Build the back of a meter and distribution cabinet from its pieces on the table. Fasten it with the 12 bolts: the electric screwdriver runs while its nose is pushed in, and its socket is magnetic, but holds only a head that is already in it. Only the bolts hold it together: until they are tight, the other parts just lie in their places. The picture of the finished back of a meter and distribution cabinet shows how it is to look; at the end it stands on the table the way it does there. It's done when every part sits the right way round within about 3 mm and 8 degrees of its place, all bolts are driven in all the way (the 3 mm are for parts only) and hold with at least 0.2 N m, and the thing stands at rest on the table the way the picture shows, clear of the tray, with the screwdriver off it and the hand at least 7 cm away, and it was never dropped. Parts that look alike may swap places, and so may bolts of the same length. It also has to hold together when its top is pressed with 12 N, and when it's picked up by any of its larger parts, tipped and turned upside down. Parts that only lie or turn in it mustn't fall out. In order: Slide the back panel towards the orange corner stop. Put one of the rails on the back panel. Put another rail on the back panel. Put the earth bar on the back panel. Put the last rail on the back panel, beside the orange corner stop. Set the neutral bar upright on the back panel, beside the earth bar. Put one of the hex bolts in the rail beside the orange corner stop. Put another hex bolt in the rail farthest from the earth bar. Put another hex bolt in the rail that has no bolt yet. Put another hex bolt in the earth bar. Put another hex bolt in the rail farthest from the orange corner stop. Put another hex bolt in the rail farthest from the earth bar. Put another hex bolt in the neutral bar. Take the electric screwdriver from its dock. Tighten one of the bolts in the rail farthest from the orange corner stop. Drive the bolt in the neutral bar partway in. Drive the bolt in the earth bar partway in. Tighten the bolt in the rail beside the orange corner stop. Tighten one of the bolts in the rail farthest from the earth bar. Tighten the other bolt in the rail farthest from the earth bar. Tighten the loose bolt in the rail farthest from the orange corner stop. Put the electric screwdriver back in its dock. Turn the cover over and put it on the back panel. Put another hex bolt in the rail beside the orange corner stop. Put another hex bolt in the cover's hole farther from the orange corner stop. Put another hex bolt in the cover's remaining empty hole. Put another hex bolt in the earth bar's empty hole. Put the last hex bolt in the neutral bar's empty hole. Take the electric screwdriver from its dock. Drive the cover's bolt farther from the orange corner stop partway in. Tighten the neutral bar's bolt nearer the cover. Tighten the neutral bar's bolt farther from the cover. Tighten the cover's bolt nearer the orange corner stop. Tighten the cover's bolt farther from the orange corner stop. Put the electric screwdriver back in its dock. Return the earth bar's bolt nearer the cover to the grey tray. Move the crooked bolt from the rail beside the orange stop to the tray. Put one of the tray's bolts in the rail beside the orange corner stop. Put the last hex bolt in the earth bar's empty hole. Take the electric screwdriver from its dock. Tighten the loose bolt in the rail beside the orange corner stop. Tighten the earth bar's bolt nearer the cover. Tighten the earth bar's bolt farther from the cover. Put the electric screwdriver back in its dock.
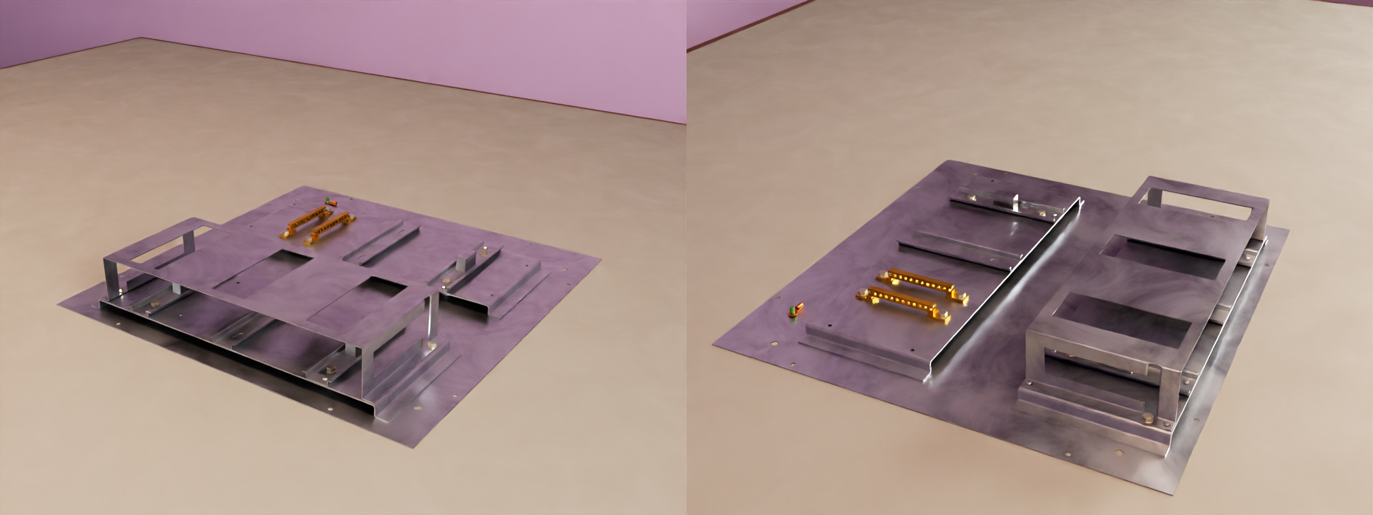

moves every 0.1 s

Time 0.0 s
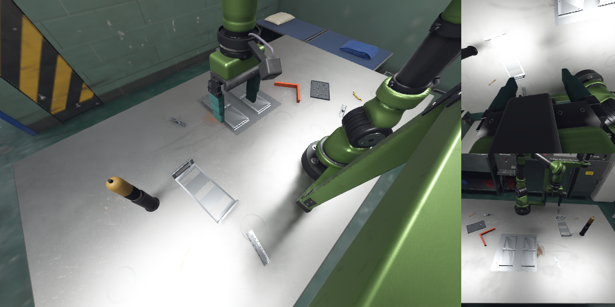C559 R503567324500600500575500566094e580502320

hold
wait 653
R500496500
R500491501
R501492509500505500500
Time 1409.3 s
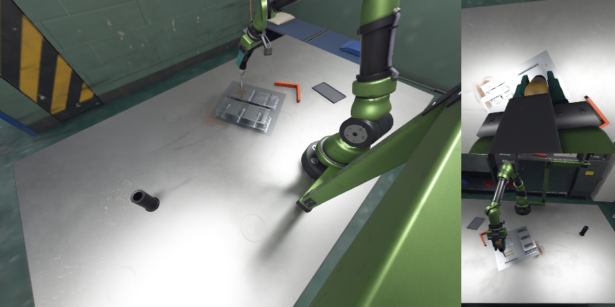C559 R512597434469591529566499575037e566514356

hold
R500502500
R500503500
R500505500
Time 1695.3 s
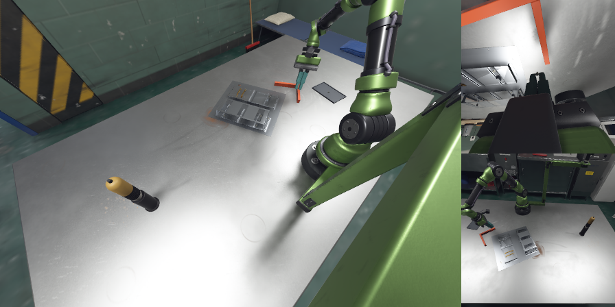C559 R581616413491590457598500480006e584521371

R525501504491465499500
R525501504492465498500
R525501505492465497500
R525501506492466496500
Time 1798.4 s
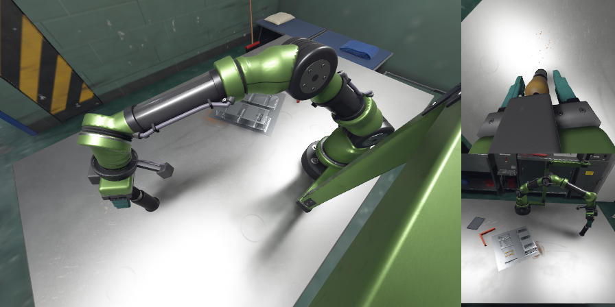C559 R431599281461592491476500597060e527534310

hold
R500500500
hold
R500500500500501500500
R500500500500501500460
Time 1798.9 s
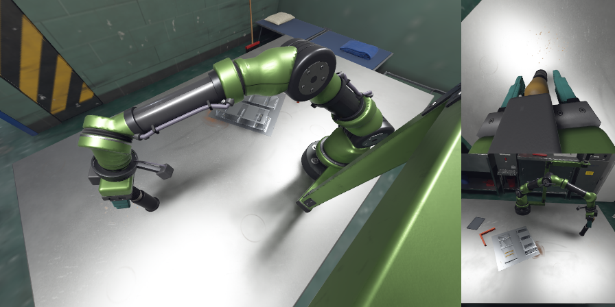C559 R431599281461591491477500597060e527534310

R500500500500500500460
R500500500500500500460
hold
R500500500500500500460
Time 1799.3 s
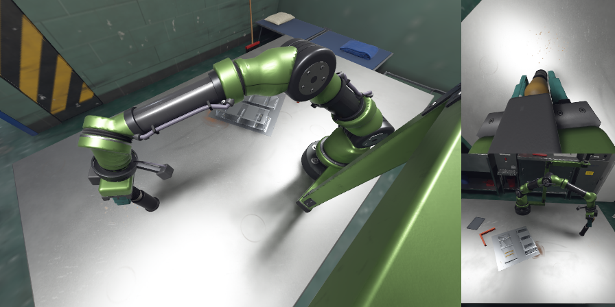C559 R431599281461591491477500597038e527534310

R500500500500500500460
R500500500500500500490
R500500500500500500490
R500500500500500500490
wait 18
R500499500
R501494500
R501487500
R501476500
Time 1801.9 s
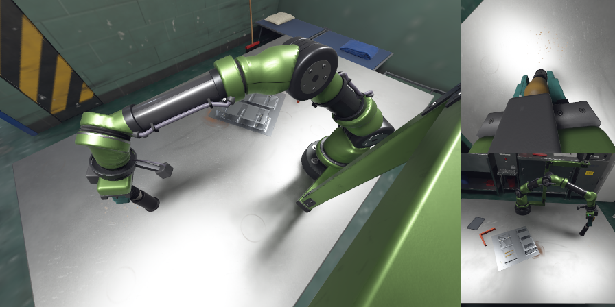C559 R431596281461591491477500597038e527534310

R501466500
R500459500
R500457501
R505461507500501499500e502497505
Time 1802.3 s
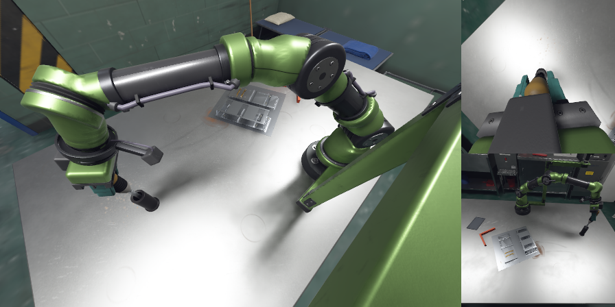C559 R432580281461592491477500597038e528532308

R513467514500502498500
R524479527501505495500
R533490536502507493500
R535496541501507493500
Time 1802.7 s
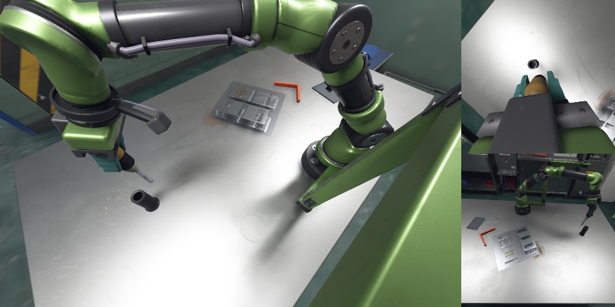C559 R441570292466594495483500599038e536523315

R536498541501507493500
R536499541501508493500
R536500541501508494500
R535501541500508495500
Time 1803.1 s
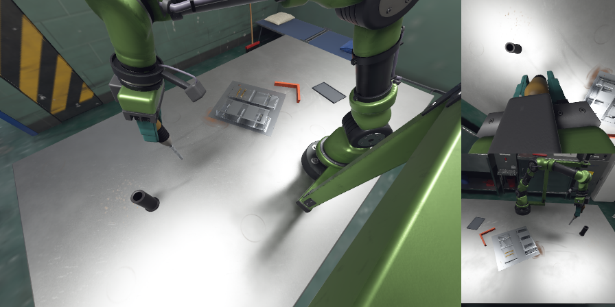C559 R457569310474597499495500600038e549513322

R534502541500508495500
R534503540500507496500
R535504539500507497500
R536505539500508497500
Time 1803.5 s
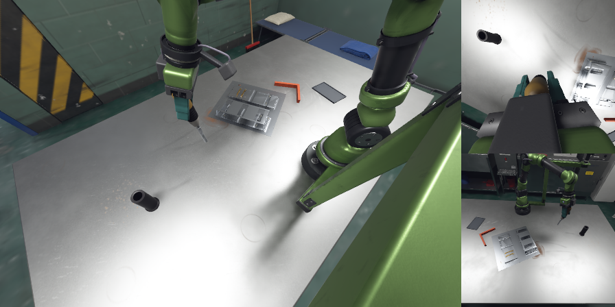C559 R472571327479598501506500600038e561507325

R535506540500508497500
R534506539500507498500
R534505538500507499500
R534505539500507500500
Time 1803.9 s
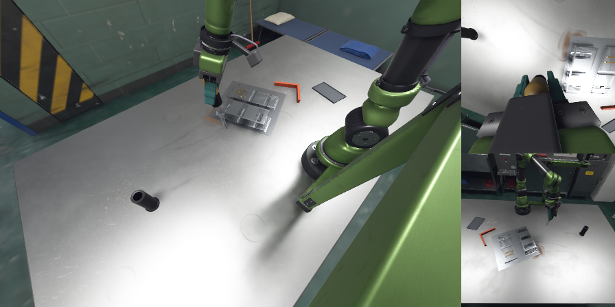C559 R487574344482598503517500599038e572503326

R533506540501507501500
R534506540501508501500
R535507539500508502500
R535508539501507502500
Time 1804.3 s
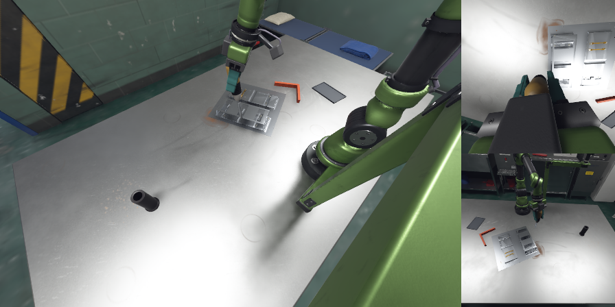C559 R503577362480598506528500596038e581502324

R535508538502507502500
R535508538502507503500
R535510538501507504500
R534511538502507505500
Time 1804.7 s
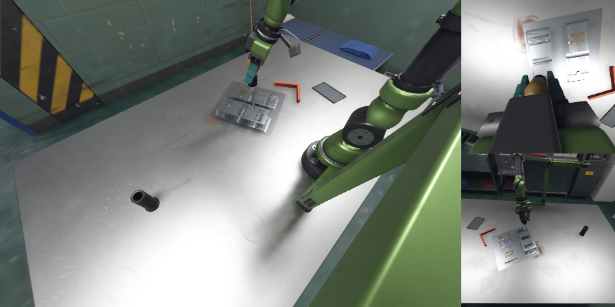C559 R518581379476596510538500592038e586501323

R532512538503507505500
R532513538503507505500
R531515538503507505500
R528514534503506504500
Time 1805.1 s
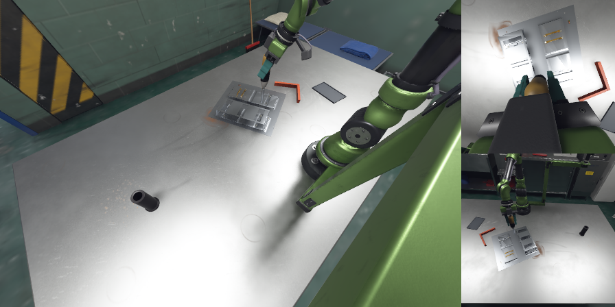C559 R532588396469593517548500588038e586501326

R523513528503505504500
R515511518502503503500
R508509508501502501500
R503506502
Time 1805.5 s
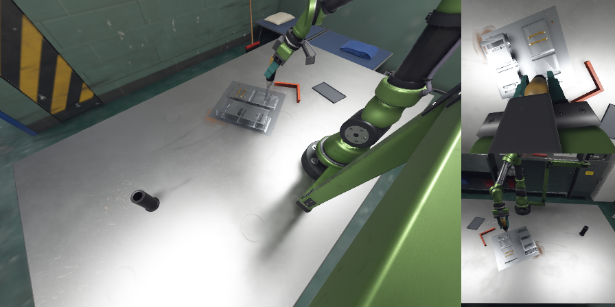C559 R540593405466592522553499585038e584502330

hold
hold
hold
hold
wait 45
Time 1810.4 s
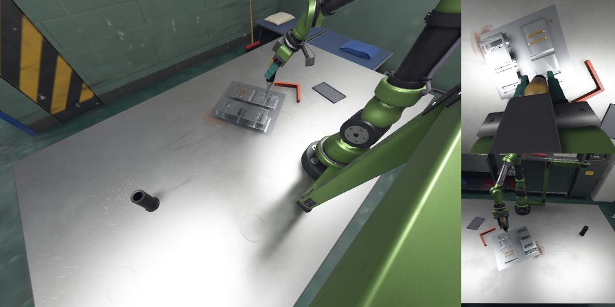C559 R540594405466592522553499585037e584502330

R502500499500499500500
R504502498500497501500
R505503498500497501500
R504504498500498500500
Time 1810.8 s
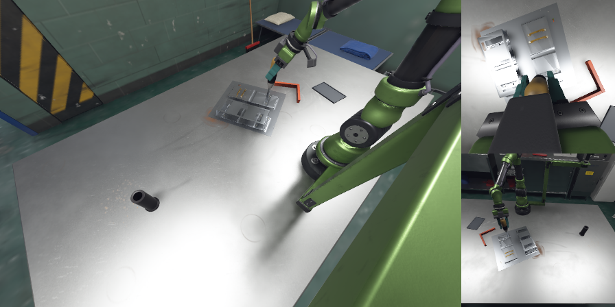C559 R541595404465591521550500587037e584502330

R502503499
R501501500500499500500
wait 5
R499499500
hold
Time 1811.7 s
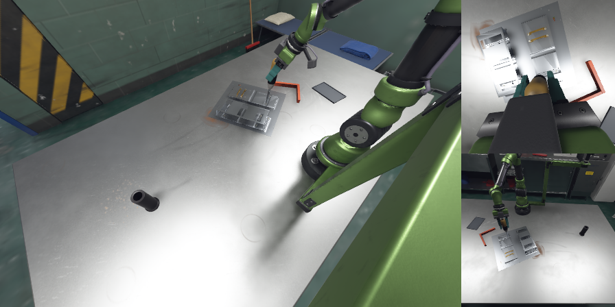C559 R541596404465591520549500587037e584502330

R499499499
hold
R500499500
hold
hold
R500499500
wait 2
R501500500
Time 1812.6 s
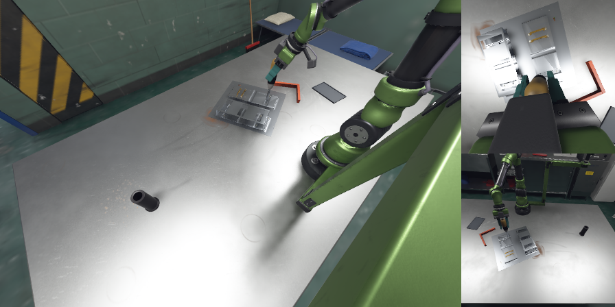C559 R541595404465591520549500587037e584502330

R501501500
hold
R500500499
R500501499
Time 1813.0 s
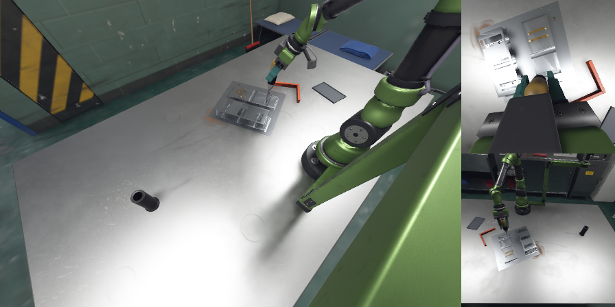C559 R541596404465591520549500587037e584502330

hold
hold
R500500500
hold
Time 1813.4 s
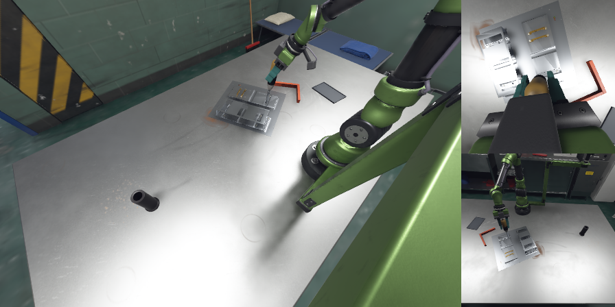C559 R541596404465591520549500587037e584502331

hold
R500500500
hold
hold
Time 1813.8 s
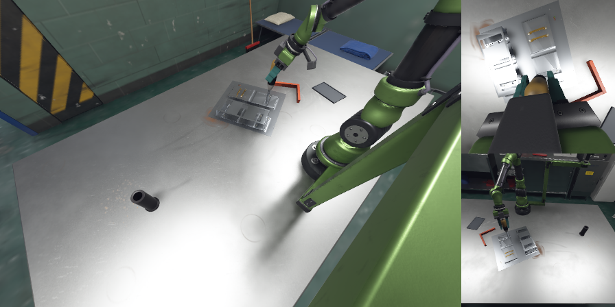C559 R541596404465591520549500587037e584502331

hold
hold
hold
hold
hold
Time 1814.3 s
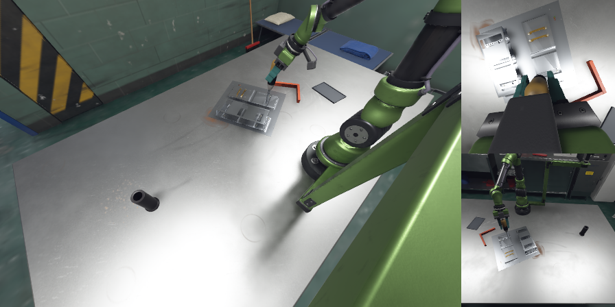C559 R541596404465591520549500587037e584502331

R500501500
R500502500
R500504500
R500505500
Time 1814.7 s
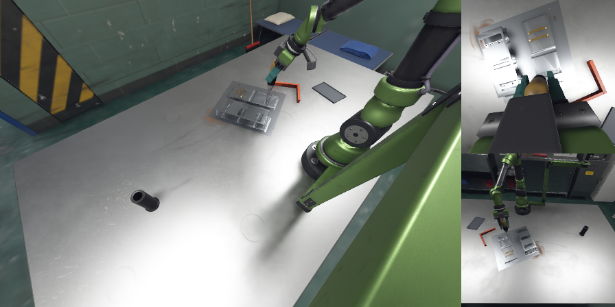C559 R541597404465591520549500587037e584502331

R500506500
hold
hold
R500504500
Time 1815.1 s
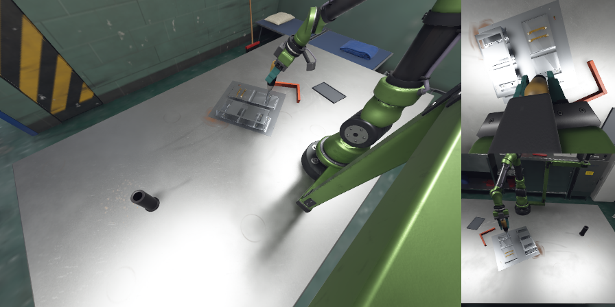C559 R541597404464591520549500587037e584502331

hold
hold
hold
R500504499
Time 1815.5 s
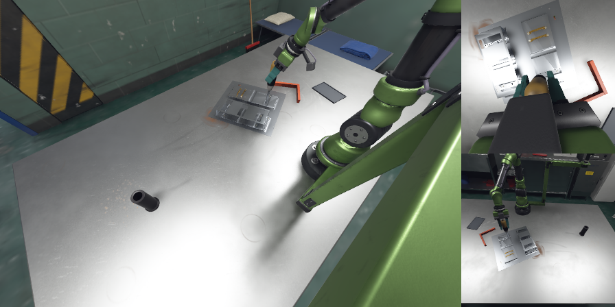C559 R541598404464591520549500587037e583502331

hold
hold
hold
hold
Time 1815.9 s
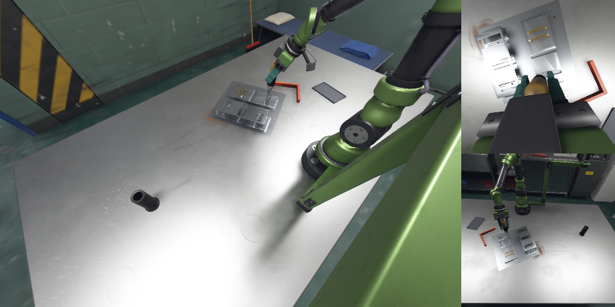C559 R541598404464591520549500587037e583502331

R500504500
hold
hold
hold
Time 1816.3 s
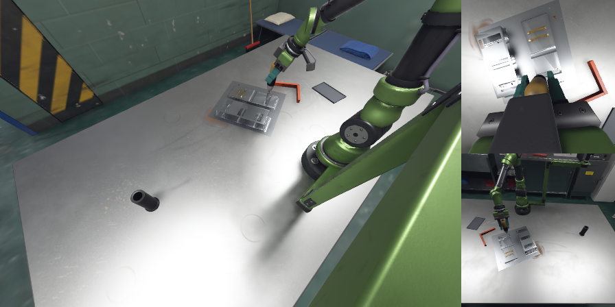C559 R541598404464591520549500587037e583502332

hold
hold
R500504499
hold
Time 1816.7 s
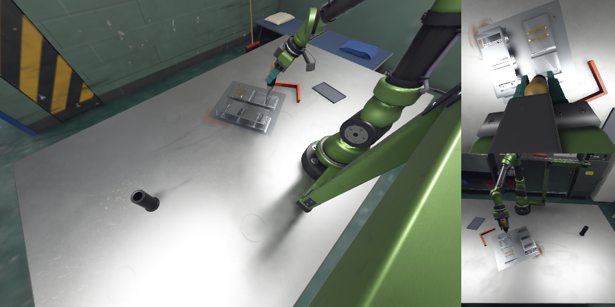C559 R541598404464591520549500587037e583502332

hold
hold
R500504500
hold
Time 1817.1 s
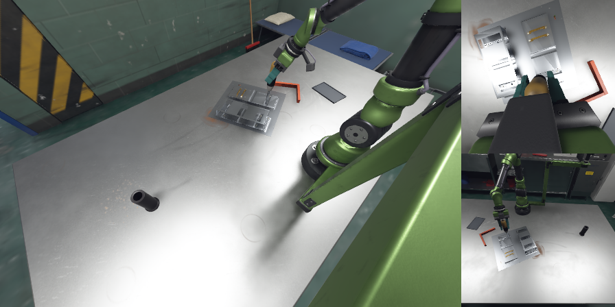C559 R541598404465591520549500587037e583502332

hold
hold
R500504499
hold
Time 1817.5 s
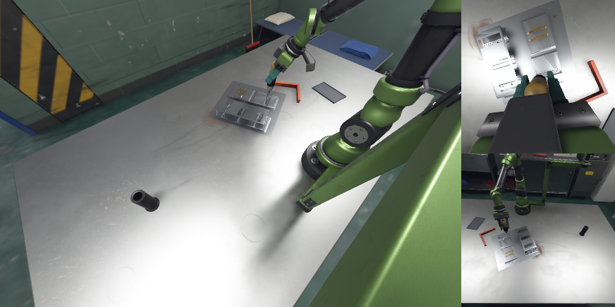C559 R541598404464591520549500587037e583502332

hold
R500504500
hold
hold
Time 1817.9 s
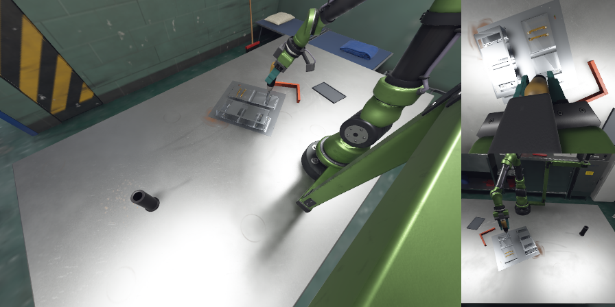C559 R541598404464591520548500588038e583502332

hold
hold
hold
hold
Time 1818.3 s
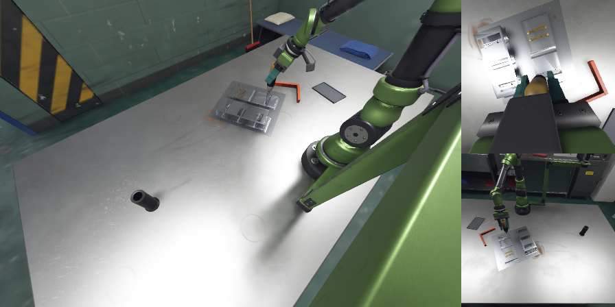C559 R541598404464591520549500587038e583502332

hold
R500501499
R500499499
R500499499
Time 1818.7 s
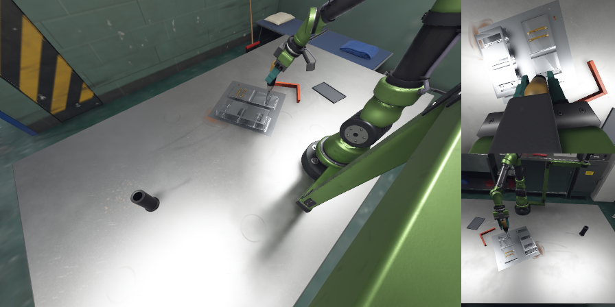C559 R541598404464591521549499587038e583502331

R500499499
R500499500
hold
R501498500
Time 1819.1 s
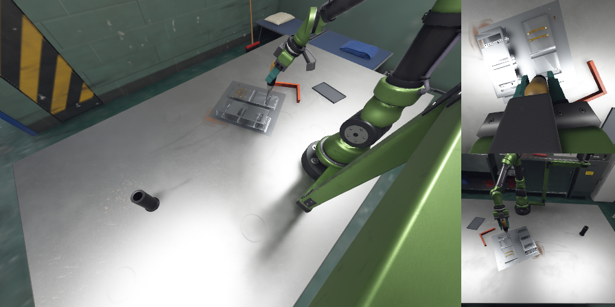C559 R541597404465591521549499587038e584502331

R501497500
hold
R500496499
R500494499
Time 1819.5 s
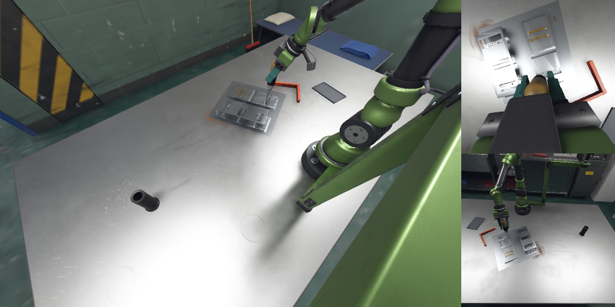C559 R541597404464591521549500587038e584502331

R500493499
R501493500
R501492500
R500492500
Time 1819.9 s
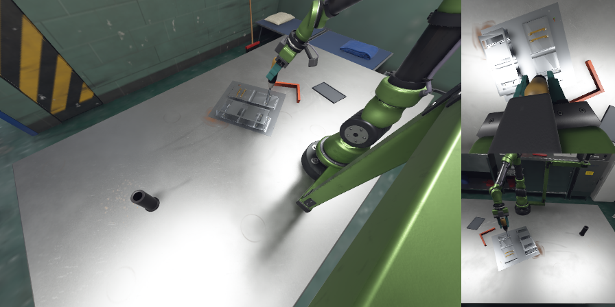C559 R541594404465591520549500587038e585502329

R500494500
hold
hold
hold
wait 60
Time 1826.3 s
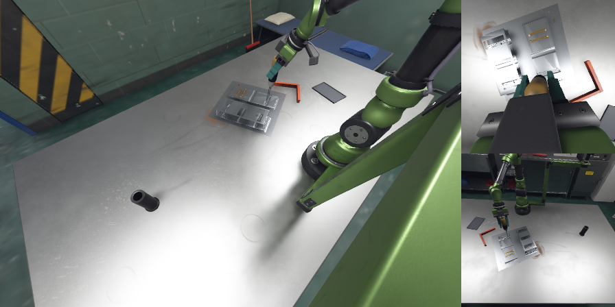C559 R541593404465591520549500587038e585502329

R498498501
R493497503500498500500
R485496506500496500500
R474494510500493500500
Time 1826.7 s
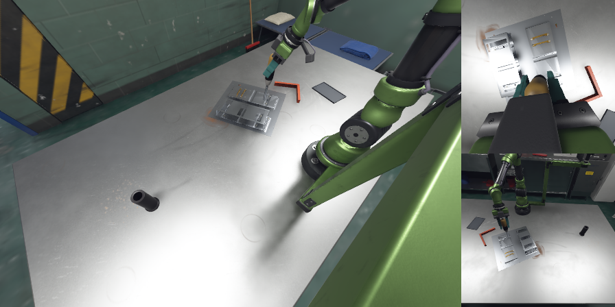C559 R536592406464591519545500589038e584502331

R464494514501491500500
R456497518501489500500
R453500519500488500500
R457502518500488501500
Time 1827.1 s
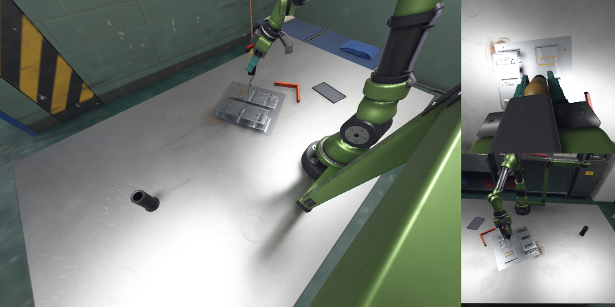C559 R517591413462592512529500596038e573506342

R466505514500491501500
R479507508500495501500
R490506503501498500500
R497503501501499500500
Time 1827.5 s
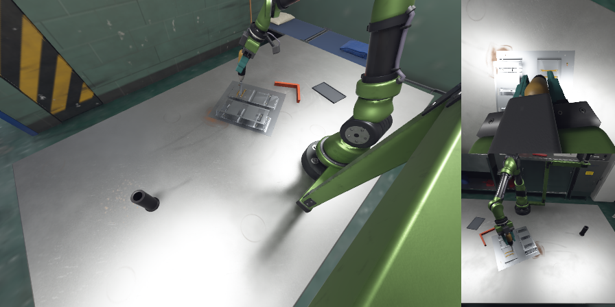C559 R509594416461591510522499598038e567510349

R500500500
hold
hold
hold
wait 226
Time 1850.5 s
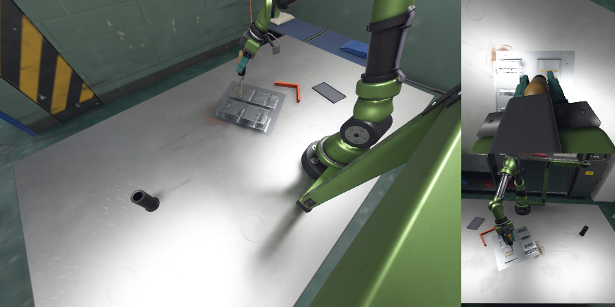C559 R509594417460591510522499598037e567511349

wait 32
R498499499501500498500
R495500497502501496500
R489501493504502492500
R484501491507502488500
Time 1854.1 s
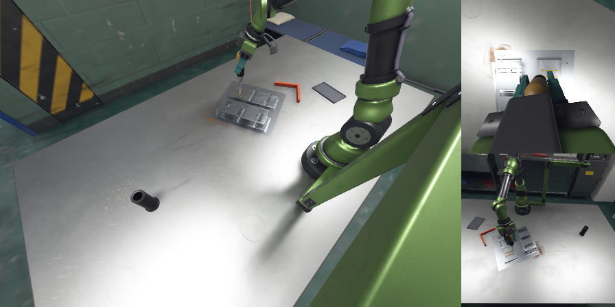C559 R507594415467593513523494597037e564511347

R480503489509502486500
R480505490508502485500
R485504492507502489500
R491503496505501493500
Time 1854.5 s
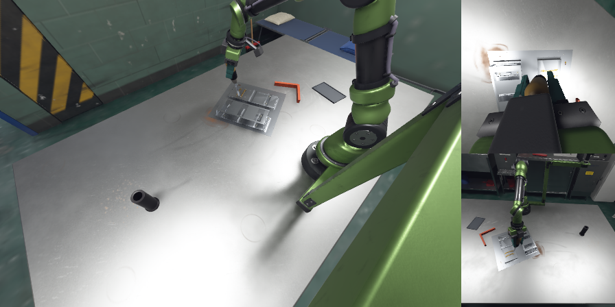C559 R499596411487596526523478595037e554513342

R495501498
hold
R500499500500500500500
hold
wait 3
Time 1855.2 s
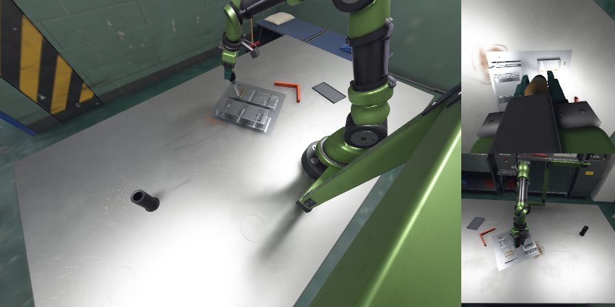C559 R497597410490596527523476594037e552514341

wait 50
R502499499500499500500
R504499498499497500500
R505499498499496500500
R506500498499496500500
